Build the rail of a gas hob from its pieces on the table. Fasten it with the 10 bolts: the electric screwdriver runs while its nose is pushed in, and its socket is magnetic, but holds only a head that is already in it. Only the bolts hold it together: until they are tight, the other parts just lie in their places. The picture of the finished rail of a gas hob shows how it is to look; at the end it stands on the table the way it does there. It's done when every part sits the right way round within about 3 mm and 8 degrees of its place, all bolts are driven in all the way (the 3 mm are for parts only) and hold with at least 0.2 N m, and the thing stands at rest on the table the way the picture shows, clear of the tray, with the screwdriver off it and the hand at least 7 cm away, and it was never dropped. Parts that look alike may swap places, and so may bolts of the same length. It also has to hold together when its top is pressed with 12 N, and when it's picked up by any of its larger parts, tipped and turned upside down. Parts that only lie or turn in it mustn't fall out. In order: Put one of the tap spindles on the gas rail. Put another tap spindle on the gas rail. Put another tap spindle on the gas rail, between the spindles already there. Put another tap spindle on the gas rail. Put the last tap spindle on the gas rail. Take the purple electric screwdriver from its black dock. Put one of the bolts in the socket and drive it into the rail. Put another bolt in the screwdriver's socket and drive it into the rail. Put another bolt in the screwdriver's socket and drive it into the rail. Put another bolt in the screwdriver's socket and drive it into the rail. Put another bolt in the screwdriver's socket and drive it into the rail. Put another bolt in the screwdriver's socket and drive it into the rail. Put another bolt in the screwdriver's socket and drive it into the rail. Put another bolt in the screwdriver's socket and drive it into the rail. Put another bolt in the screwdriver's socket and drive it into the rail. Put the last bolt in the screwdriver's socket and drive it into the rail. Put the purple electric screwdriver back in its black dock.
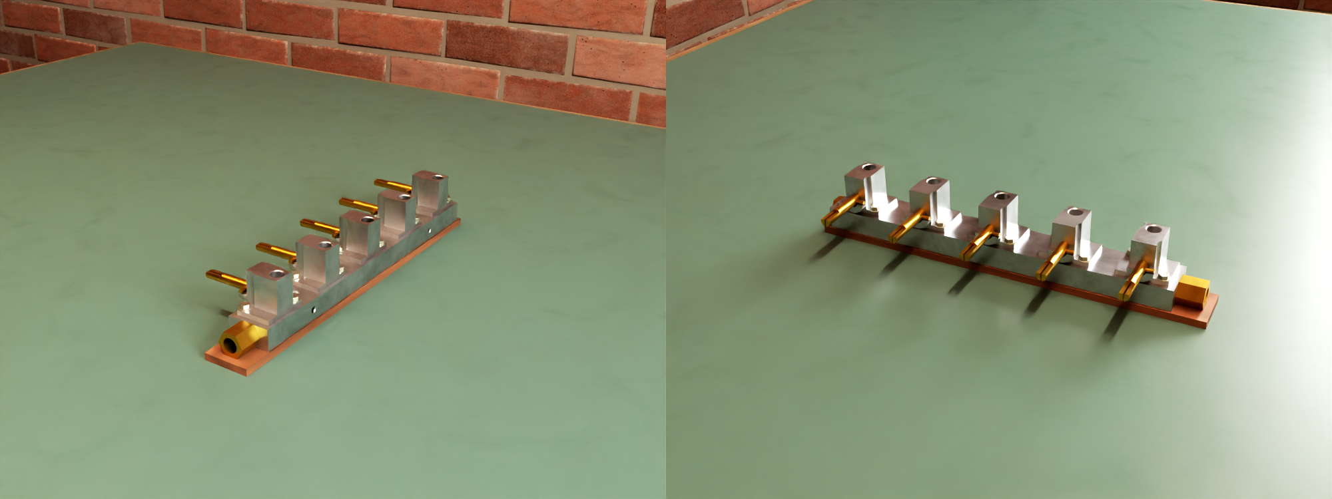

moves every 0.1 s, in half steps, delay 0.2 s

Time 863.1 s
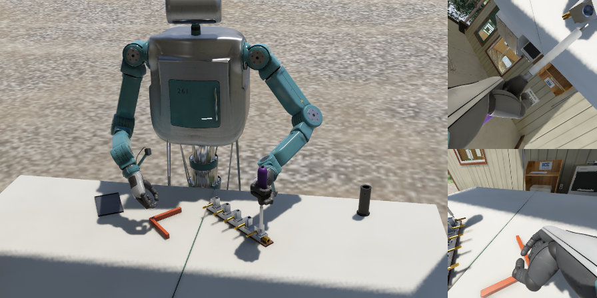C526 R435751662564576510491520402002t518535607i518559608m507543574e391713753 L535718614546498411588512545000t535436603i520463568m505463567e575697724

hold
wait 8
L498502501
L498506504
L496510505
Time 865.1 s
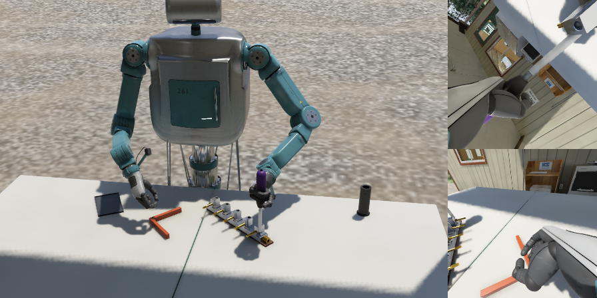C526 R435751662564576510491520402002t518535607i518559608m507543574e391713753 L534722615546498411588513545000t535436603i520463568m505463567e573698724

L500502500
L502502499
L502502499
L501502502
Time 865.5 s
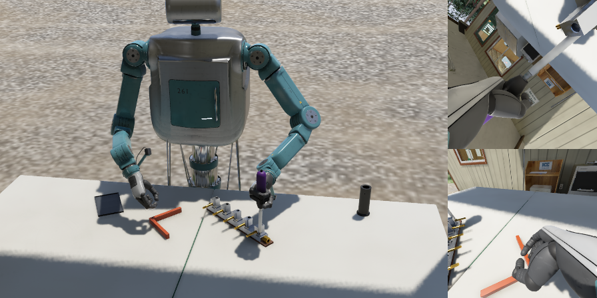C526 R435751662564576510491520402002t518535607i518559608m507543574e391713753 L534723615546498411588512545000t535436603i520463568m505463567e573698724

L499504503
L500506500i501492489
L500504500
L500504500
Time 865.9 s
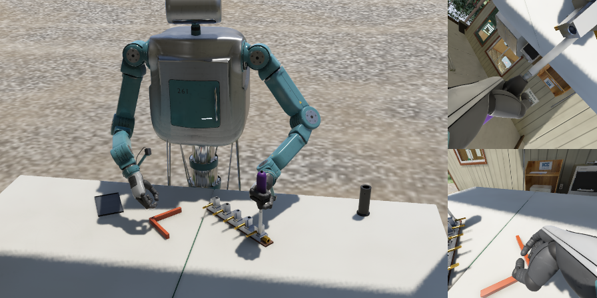C526 R435751662564576510491520402002t518535607i518559608m507543574e391713753 L534724616546498411588513545000t535436603i520463568m505463567e573698724

L498504501
L498504501
L500504500
L500506500
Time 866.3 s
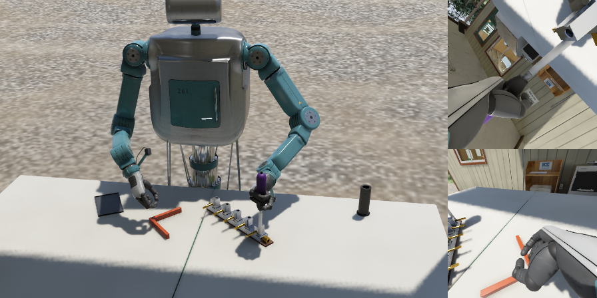C526 R435751662564576510491520402002t518535607i518559608m507543574e391713753 L534724615546498411588513545000t535436603i520463568m505463567e573699724

L500498500
Li502492489
hold
hold
hold
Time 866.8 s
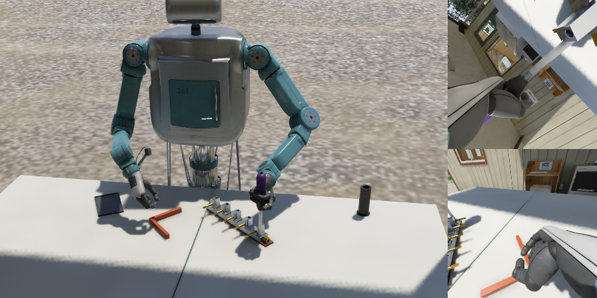C526 R435751662564576510491520402002t518535607i518559608m507543574e391713753 L534725615546498411588512545000t535436603i520463568m505463567e573699724

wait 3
L501500502
L501502502500500500500
L501504502
L500508500500500500500
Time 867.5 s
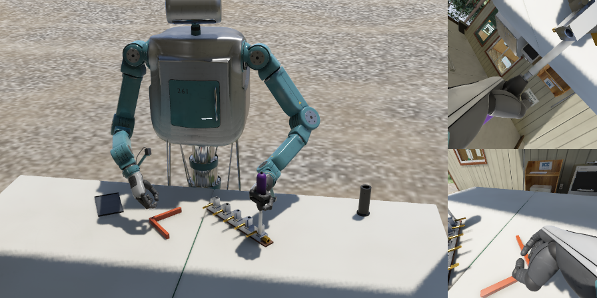C526 R435751662564576510491520402002t518535607i518559608m507543574e391713753 L534724616546498411588513545000t535436603i520463568m505463567e573699724

L500512500
L500512500499500498500i501492489
L500512500
hold
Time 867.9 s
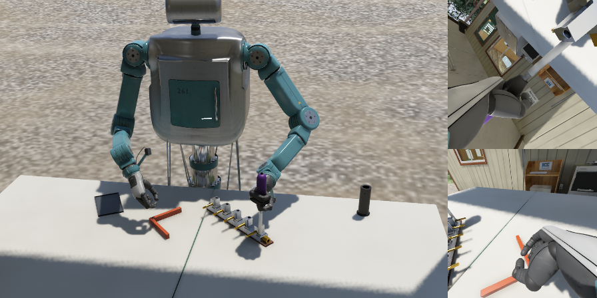C526 R435751662564576510491520402002t518535607i518559608m507543574e391713753 L534725615546497411588513546000t535436603i520463568m505463567e572699724

L500510500
L501510502
hold
L501510502
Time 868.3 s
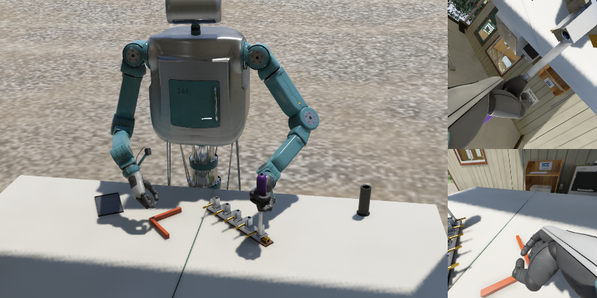C526 R435751662564576510491520402002t518535607i518559608m507543574e391713753 L534726615546498411588513546000t535436603i520463568m505463567e572699724

hold
L498510501
hold
L498510501
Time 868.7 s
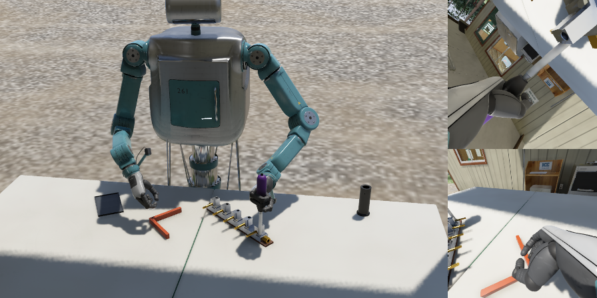C526 R435751662564576510491520402002t518535607i518559608m507543574e391713753 L534726615546498411588513546000t535436603i520463568m505463567e572699724

hold
L499510503
L501510502
hold
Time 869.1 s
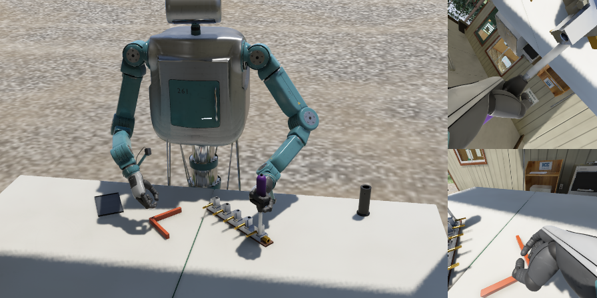C526 R435751662564576510491520402002t518535607i518559608m507543574e391713753 L534726615546498411588513546000t535436603i520463568m505463567e571699723

hold
hold
hold
Li502492490
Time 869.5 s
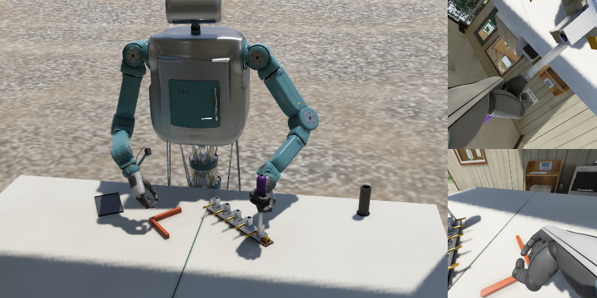C526 R435751662564576510491520402002t518535607i518559608m507543574e391713753 L534726615546498411588513546000t535436603i520463568m505463567e572699723

L499510503
hold
Lm501490489
hold
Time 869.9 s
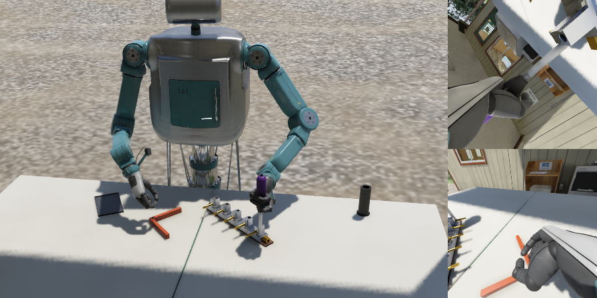C526 R435751662564576510491520402002t518535607i518559608m507543574e391713753 L534726615546498411588513546000t535436603i520463568m505463567e571699723

hold
hold
L500510500
hold
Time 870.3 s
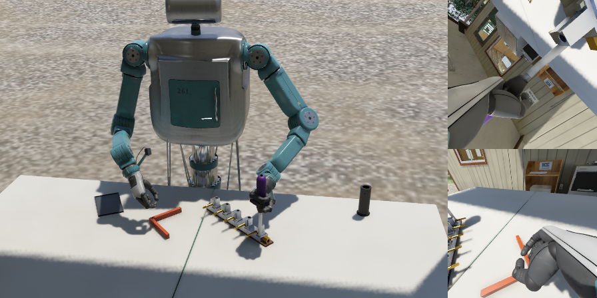C526 R435751662564576510491520402002t518535607i518559608m507543574e391713753 L534727615546498411588513546000t535436603i520463568m506463566e571699723

hold
hold
Lm500490490
hold
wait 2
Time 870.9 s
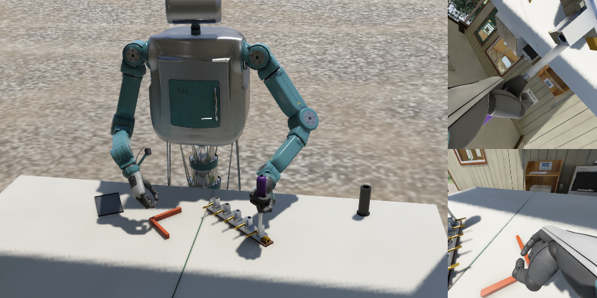C526 R435751662564576510491520402002t518535607i518559608m507543574e391713753 L534727615546498411588513546000t535437603i520463568m505463567e571699723

hold
hold
hold
hold
hold
hold
hold
hold
hold
Lm501490490
hold
hold
hold
hold
hold
hold
hold
Lm500490490
hold
hold
hold
Li501492490
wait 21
Li502492489m501490490
hold
hold
hold
hold
hold
hold
hold
hold
hold
hold
hold
hold
hold
hold
hold
L499508503
L501504502499500498500m500490489
L501498502500500500500
L501494502
L501492502500500500500
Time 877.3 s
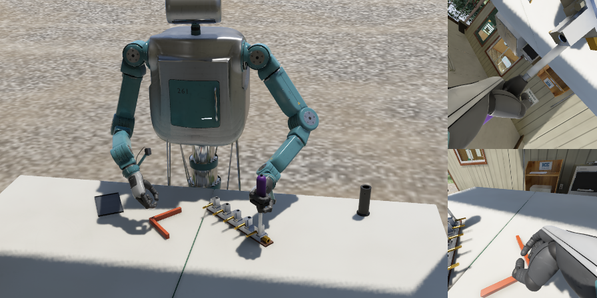C526 R435751662564576510491520402002t518535607i518559608m507543574e391713753 L534726615546498411588513546000t535437603i520463568m506463567e572699724

L500488500
L499484498m500490490
L500486500
hold
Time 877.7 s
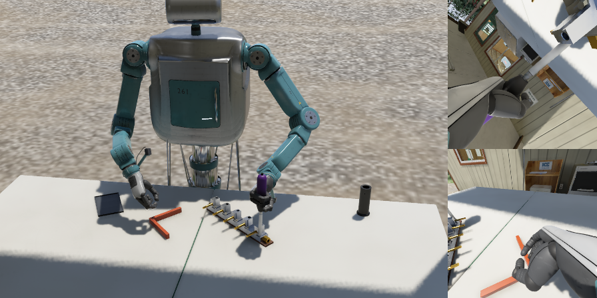C526 R435751662564576510491520402002t518535607i518559608m507543574e391713753 L534725615546498411588513546000t535437603i520463568m505463567e572699724

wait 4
Li501492490
hold
hold
hold
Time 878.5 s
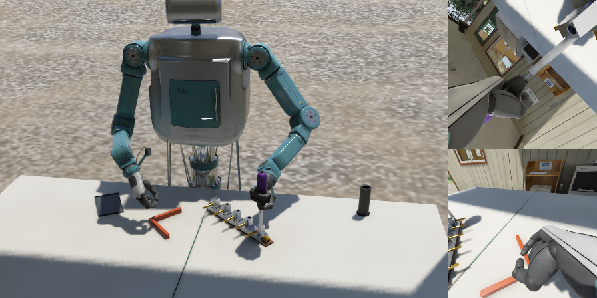C526 R435751662564576510491520402002t518535607i518559608m507543574e391713753 L534724615546498411588513546000t535436603i520463568m505463567e573698724

hold
hold
hold
hold
hold
hold
hold
hold
Li501492489
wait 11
Lm501490491
hold
hold
Li502492489
Lm500490490
hold
hold
hold
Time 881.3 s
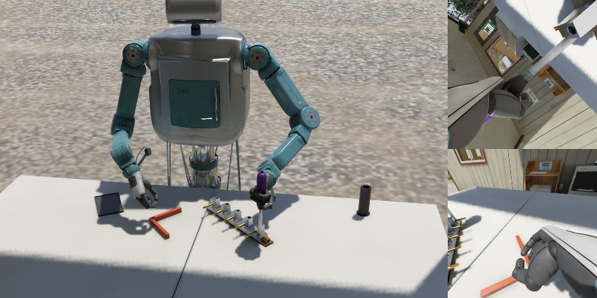C526 R435751662564576510491520402002t518535607i518559608m507543574e391713753 L534724615546498411588513546000t535436603i520463568m506463567e573698724

hold
hold
hold
hold
Li501492489
hold
hold
hold
hold
hold
hold
hold
hold
hold
hold
hold
Lm500490489
hold
hold
hold
hold
hold
hold
hold
hold
hold
hold
Lm500490490
hold
hold
hold
hold
hold
hold
hold
hold
hold
hold
hold
hold
hold
hold
Lm501490490
hold
hold
hold
hold
Lm500490490
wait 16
Lm500490490
hold
hold
hold
hold
hold
hold
hold
hold
hold
hold
hold
hold
hold
hold
R500496500 L500494500
R500490500 L500486500
R493482500498500504500t500496500i500504500 L500472500
R484476500495500508500 L501458502
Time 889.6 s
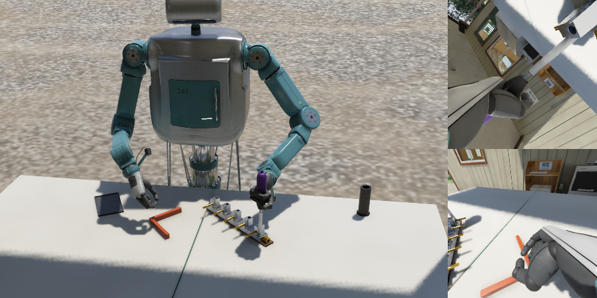C526 R435751662564576510491520402002t518535607i518559608m507543574e391713753 L534723615546498411588513546000t535436603i520463568m505463567e573698724

R476476503492498510500t499495501i499504500 L514454508500494500500
R468480505491498512500t499492501i499508500 L532458518500486500500
R465486507489498513500t499496500i499505500 L547468528500478500500
R465490507490498515500t499492500i499508499 L562478535500472500500
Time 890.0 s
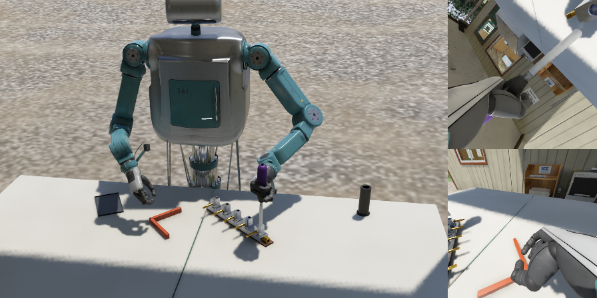C526 R432746662560579507491516402007t518531607i518563608m507543574e389712754 L536716616548498412587513547000t535436603i520463568m505463567e576696725

R462492506490498515500t500497499i500503499 L573484541500468500500
R462488506489496516500t499493500i499507500 L576486543498464501500
R461486504490496518500t500497499i500503500 L576488543498464501500
R461488504491498517500t499492502i499508502 L576488543500464500500e516490523
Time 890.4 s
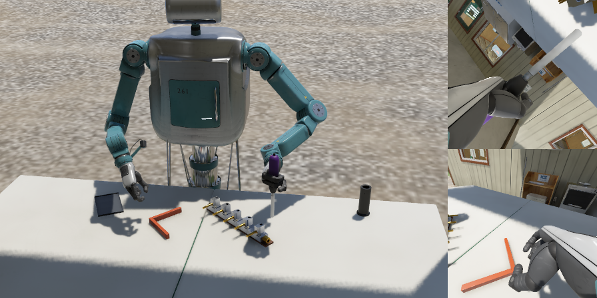C526 R424744663551586502491508401019t517523607i517571607m507543574e384711757 L549710624563497423577512563000t535436603i520463568m505463567e581694731

R461490504490498515500t499496500i499503500 L576488543500464500500
R458490504490498518500t499492507i499508507 L580488546500464500500
R460488503490498518500t499497502i499503502 L580486546500464500500
R460490503492498518500t500493508i500507509 L579484544498462501500
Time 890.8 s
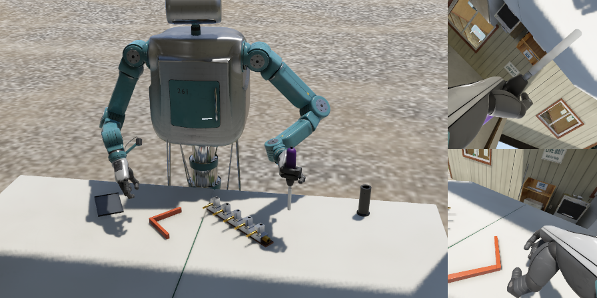C526 R415742664540592496493499400029t516516608i516578609m507543574e379709760 L566708634581497441559513580000t535436603i520463568m505463567e584692737

R454488504492498521500t500496505i500504506 L578484542498462501500
R444484507489498525500t500494510i500505511 L574488540500464500500e507492512
R437480511487498529500t500498504i500502504 L576490539501466502500
R431480513487496533500t500495506i500505505 L583488539501464502500
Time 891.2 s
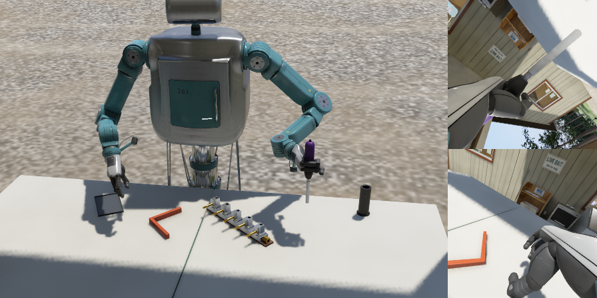C526 R405739664527596490495491401040t516509615i515586618m507543574e374707763 L584705644593497465536513593000t535436603i520463568m505463567e587690742

R436482510489496529500t501489504i500511502 L585488538501464502500
R455488506493498520500t500486503i500514501 L581490536500464500500
R476494503495500512500t500486500i501511499 L581488536501464502500e507490500
Rt500492499i501506499 L585486538499464503500
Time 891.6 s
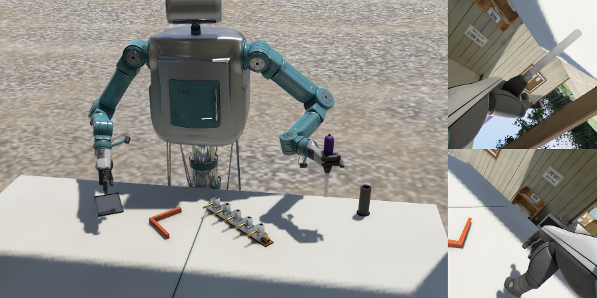C526 R390735666505598482501481402051t516502623i515594625m507543574e367702769 L601703653599497489511512599000t535436603i520463568m505463567e589687744

R498500501t499495499 L584486541499466503500
Ri500501500 L580490541501468502500
L564492534501472502500i502492489
L545494522501480502500
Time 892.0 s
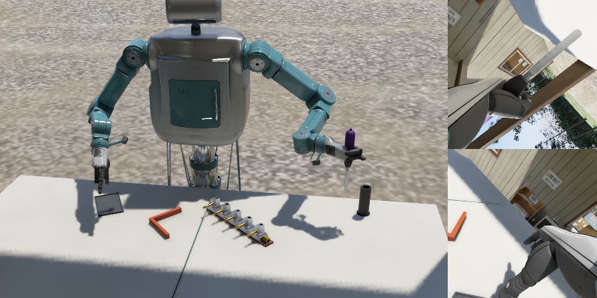C526 R387734666500598480502480402070t516489623i516605624m507543574e366701770 L619700662599497515486512598000t535436603i520463568m505463567e591685746

L525496511499488503500
hold
L501500502
hold
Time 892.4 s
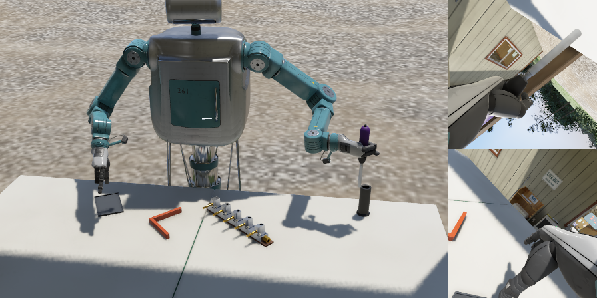C526 R387734667500598480502480402072t515487623i516606624m507543574e365701770 L630699668595498530471511595000t535436603i520463568m505463567e591684746

Li501492489
L500498500
hold
L500498500498500501500
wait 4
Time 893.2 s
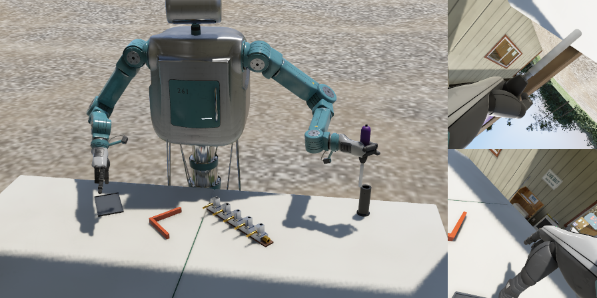C526 R387734667500598480502480402072t515487623i516606624m507543574e366701770 L630699668595498530470511595000t535436603i520463568m506463567e591684746

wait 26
Lm501490491
hold
hold
hold
Lm500490490
L504500507
L514502515e510486513
L524502525
L533500532
L530502531
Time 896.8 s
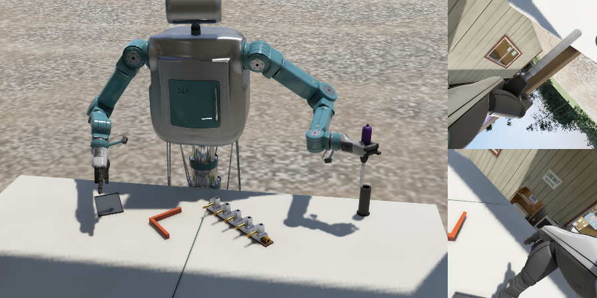C526 R387734667500598480502480402072t515487623i516606624m507543574e366701770 L632700671595498530470511595000t535436603i520463568m506463567e592683747

L522510526498502501500
L512520516m500490490
L506526506
L501534502
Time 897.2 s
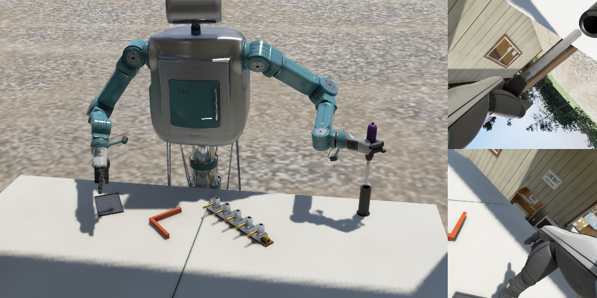C526 R387734667500598480502480402072t515487623i516606624m507543574e366701770 L638701677596498529471512595000t535436603i520463568m506463567e594680753

L500546500499500503500
L503556501
L503560501e483524487
L501562502
